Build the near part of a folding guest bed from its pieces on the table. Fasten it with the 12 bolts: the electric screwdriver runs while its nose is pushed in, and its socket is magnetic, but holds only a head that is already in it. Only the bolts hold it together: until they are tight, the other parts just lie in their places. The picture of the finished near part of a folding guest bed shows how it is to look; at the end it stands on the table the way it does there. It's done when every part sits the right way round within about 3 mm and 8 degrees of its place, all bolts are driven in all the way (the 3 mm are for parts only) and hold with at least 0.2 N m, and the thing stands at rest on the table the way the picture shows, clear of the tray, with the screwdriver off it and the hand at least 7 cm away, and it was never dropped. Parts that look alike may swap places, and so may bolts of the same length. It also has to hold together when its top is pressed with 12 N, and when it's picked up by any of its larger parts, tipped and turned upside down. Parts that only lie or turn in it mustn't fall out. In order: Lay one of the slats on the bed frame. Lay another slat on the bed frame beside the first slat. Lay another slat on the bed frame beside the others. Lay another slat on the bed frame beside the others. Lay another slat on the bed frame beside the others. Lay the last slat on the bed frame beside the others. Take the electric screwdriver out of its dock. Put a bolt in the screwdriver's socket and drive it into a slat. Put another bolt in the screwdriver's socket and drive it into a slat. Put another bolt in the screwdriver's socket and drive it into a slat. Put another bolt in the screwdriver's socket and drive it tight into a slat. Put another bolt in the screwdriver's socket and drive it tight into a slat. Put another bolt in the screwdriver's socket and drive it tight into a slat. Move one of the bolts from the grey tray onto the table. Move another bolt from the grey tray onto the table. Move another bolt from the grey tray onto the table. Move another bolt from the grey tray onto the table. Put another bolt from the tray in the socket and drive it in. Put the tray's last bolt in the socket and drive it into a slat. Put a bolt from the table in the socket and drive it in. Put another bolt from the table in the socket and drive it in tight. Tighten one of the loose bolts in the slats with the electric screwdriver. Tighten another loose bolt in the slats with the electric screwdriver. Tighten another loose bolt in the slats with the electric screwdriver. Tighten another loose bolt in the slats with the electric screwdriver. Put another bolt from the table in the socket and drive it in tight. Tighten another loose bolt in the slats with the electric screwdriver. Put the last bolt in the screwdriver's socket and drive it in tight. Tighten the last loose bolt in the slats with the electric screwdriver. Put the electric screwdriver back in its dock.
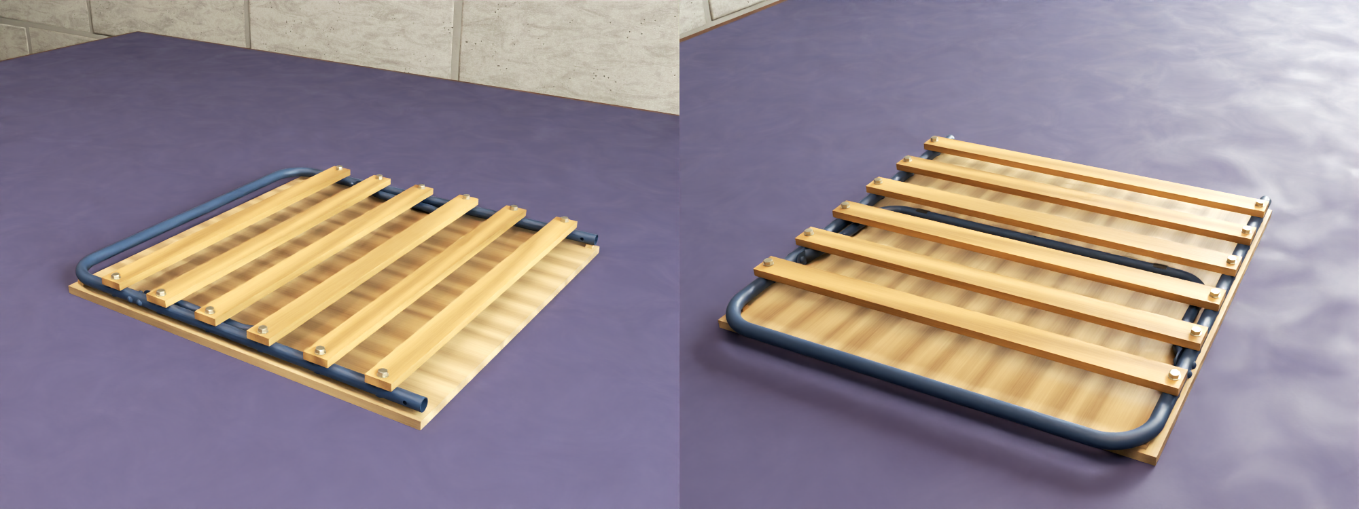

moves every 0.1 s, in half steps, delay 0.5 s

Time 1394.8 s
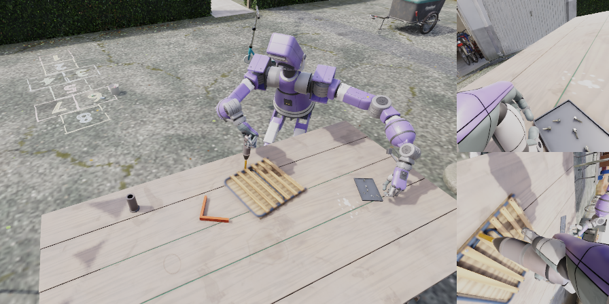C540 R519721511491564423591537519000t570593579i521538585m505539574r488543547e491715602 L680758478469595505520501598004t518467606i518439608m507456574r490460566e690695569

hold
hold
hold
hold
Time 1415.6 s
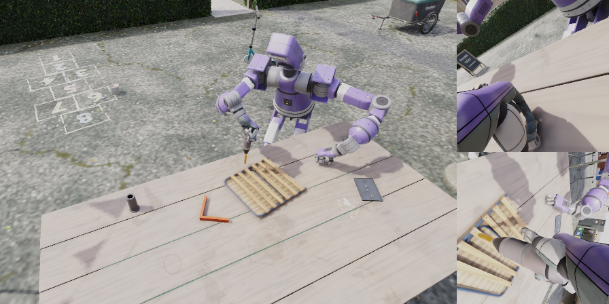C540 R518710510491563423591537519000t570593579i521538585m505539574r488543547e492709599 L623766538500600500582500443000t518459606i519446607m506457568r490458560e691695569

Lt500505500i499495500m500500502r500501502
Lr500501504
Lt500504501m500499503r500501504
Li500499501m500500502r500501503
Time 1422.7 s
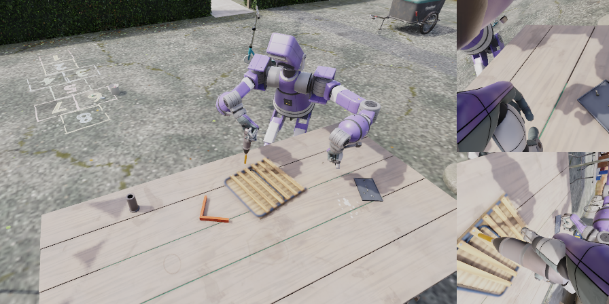C540 R519710510491563423591537519000t570593579i521538585m505539574r488543547e492709600 L630742504507595470475472407005t517467607i518439608m506457574r490460566e666686548

L558516483500562482500e534496524
L561518484500560482500
L563522488500558482500
L560532491500554482500
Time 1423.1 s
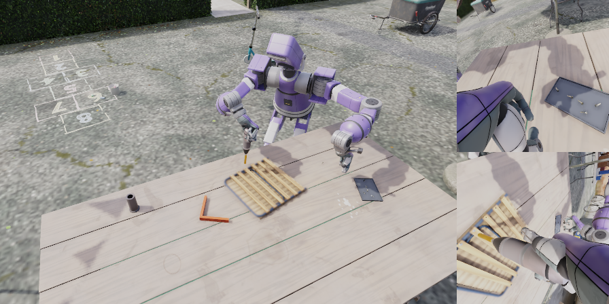C540 R519710510491563423591537519000t570593579i521538585m505539574r488543547e492709599 L641744498501595470435478427005t517467607i518439608m506457574r490460566e670687550

L560536491499552483500
L550540494498544486500
L539538497495532489500
L523526498497518495500
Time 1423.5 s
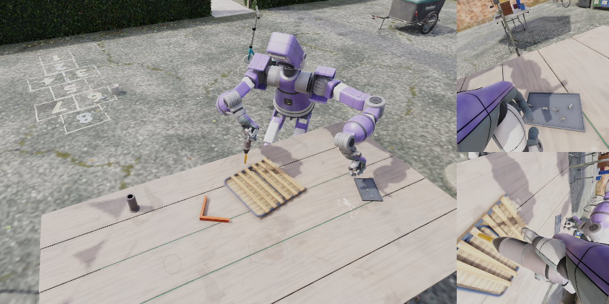C540 R519710510491563423591537519000t570593579i521538585m505539574r488543547e492709600 L653748494500595470408488463005t517467607i518439608m506457574r490460566e678687556

L509508500499506498500
hold
hold
hold
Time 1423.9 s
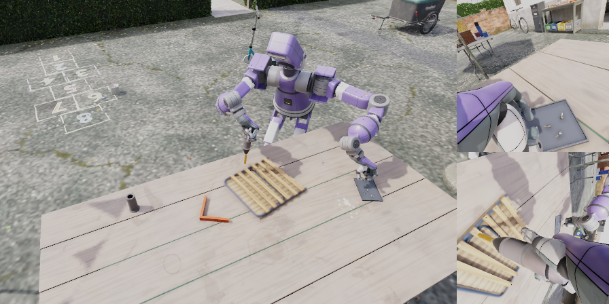C540 R519710510491563423591537519000t570593579i521538585m505539574r488543547e492709600 L664755493500595469400499497005t517467607i518439608m506457574r490460566e685689563

hold
hold
hold
hold
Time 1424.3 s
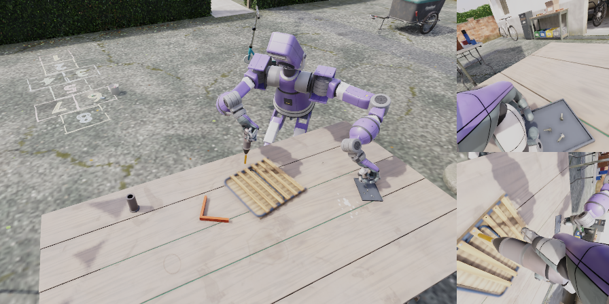C540 R519710510491563423591537519000t570593579i521538585m505539574r488543547e492709600 L666758492500595469400501502005t517467607i518439608m506457574r490460566e686690564

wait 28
L501504497500504500500
L500510491500514500500
L499514485500522500500
L500518482500524500500
L500520482501524502500
L502520486501520502500
L503518492500512500500
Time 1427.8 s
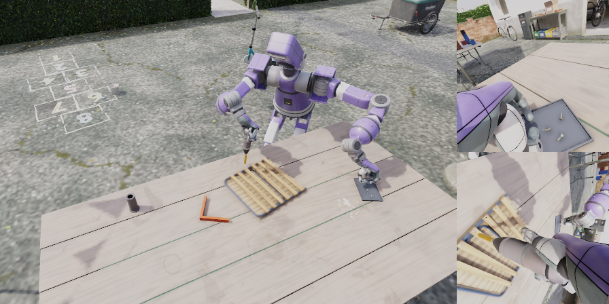C540 R519710510491563423591537519000t570593579i521538585m505539574r488543547e492709600 L666759491499595469400501507005t517468607i518439608m506457574r490460566e686690564

L501516497
L499510498498502501500
hold
hold
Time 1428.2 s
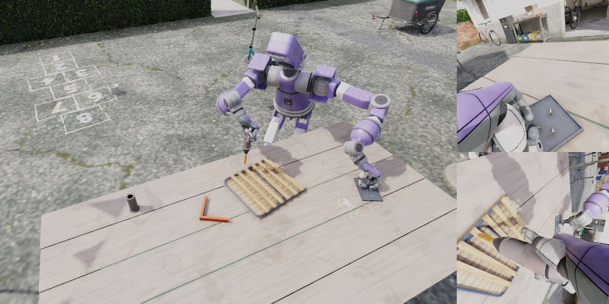C540 R519710510491563423591537519000t570593579i521538585m505539574r488543547e492709600 L666763488493595470403500523005t517468607i518439608m506457574r490460566e687691565

hold
hold
hold
L500502500
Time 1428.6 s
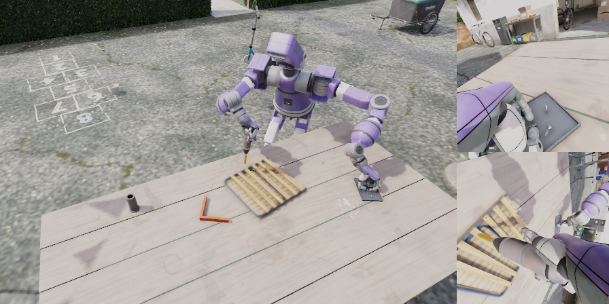C540 R519710510491563423591537519000t570593579i521538585m505539574r488543547e492709600 L666765487492595470403500526005t517467607i518439608m506457574r490460566e687691565

hold
L500502500
L500502500
hold
L501504502
hold
L500504500
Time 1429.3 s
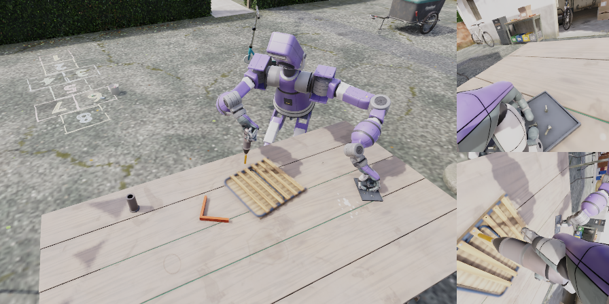C540 R519710510491563423591537519000t570593579i521538585m505539574r488543547e492709600 L666765487492595470403500525005t517467607i518439608m506457574r490460566e687691565

L500500500
hold
hold
hold
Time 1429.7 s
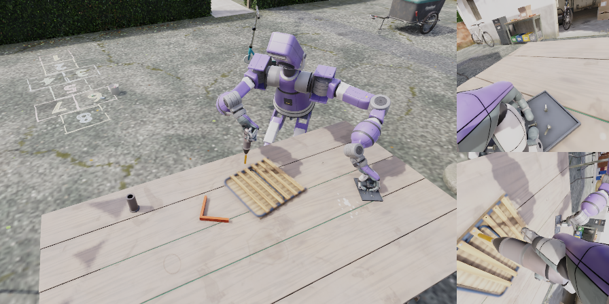C540 R519710510491563423591537519000t570593579i521538585m505539574r488543547e492709600 L666766487492595470403500526005t518467607i518439608m506457574r490460566e687692564

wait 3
L500502500
L500504500t500498500i500502500
Lt500498499i500502499
L501504502t500496498i500504498m500500498r500499498
Lt500496498i500504498m500500497r500500497
Lm500500497r500500497
L500502500m500500497r500500497
Lt500499500i500502500m500500497r500500497
Lt500499500m500500497r500500497
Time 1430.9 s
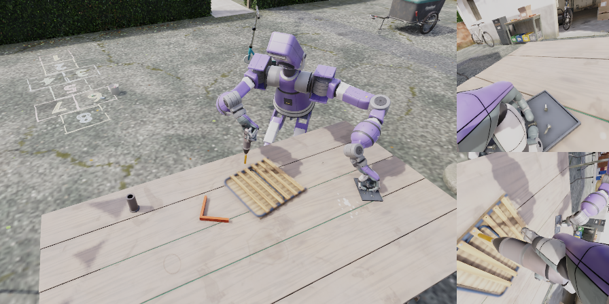C540 R519710510491563423591537519000t570593579i521538585m505539574r488543547e492709600 L666766487492595470403500526001t518465605i518441607m506457573r490460565e687692564

Lt500498500i500502500m500500497r500499497
Li500502500m500500497r500499497
Lt500498500m500500497r500499497
Lt500498500i500502500r500499498
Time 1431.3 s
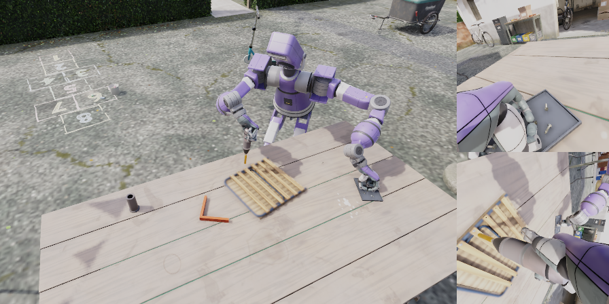C540 R519710510491563423591537519000t570593579i521538585m505539574r488543547e492709600 L666766487492595470403500525000t518462604i519444606m506457569r490460561e687692564

Lm500499498
Lt500498500r500499499
Lt500497499i500502499m500499499r500499499
hold
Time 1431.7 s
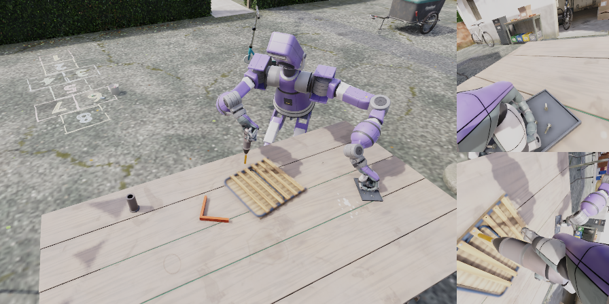C540 R519710510491563423591537519000t570593579i521538585m505539574r488543547e492709600 L666766487492595470403500525000t518460604i519446606m506457565r490459557e687692564

Li500503499
hold
hold
L500500500t500498499i500502499
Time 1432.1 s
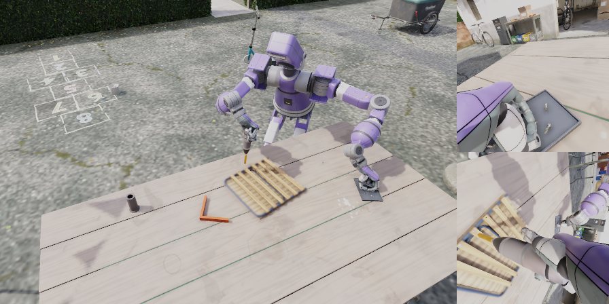C540 R519710510491563423591537519000t570593579i521538585m505539574r488543547e492709600 L666766487492595470403500526000t518460605i519446606m506456563r490457556e687692564

L500496500t500499500r500500501
L500488500i500501500m500500501
L500480500m500500503r500501502
L500474500r500501503
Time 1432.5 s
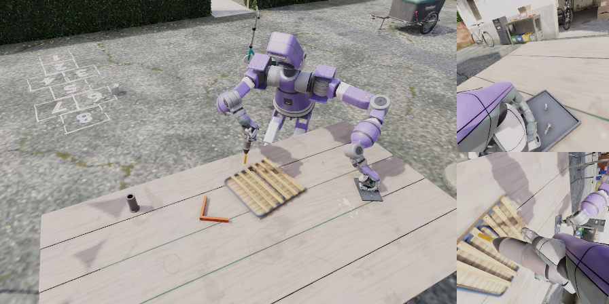C540 R519710510491563423591537519000t570593579i521538585m505539574r488543547e492709600 L666766487492595470403500525000t518460605i519446607m506455563r490457556e687692564

L500466500m500501503r500501503
L500466500
L500482500m500500502
hold
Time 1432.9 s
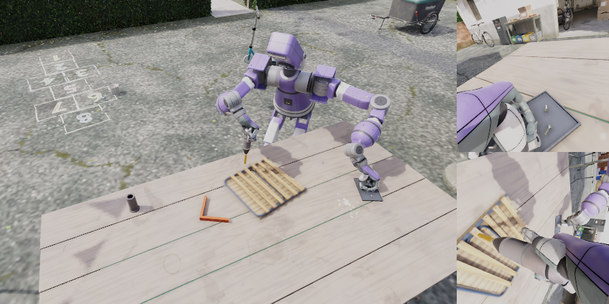C540 R519710510491563423591537519000t570593579i521538585m505539574r488543547e492709600 L666764487492595470403500525000t518460605i519446607m506455564r490457557e687691565

hold
hold
hold
hold
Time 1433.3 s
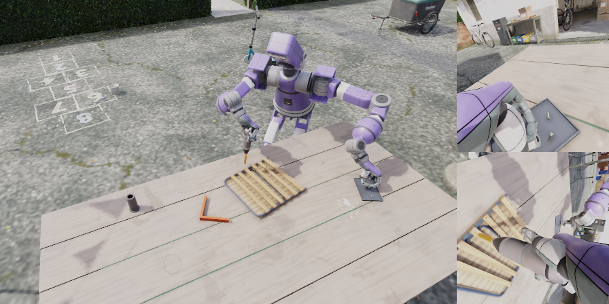C540 R519710510491563423591537519000t570593579i521538585m505539574r488543547e492709600 L666758487492595470403500526000t518460605i519446607m506456567r490458560e688690566

Lr500501501
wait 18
Li500502499
hold
hold
Lt500499500
L501492502501498502500
L502472510503492505500
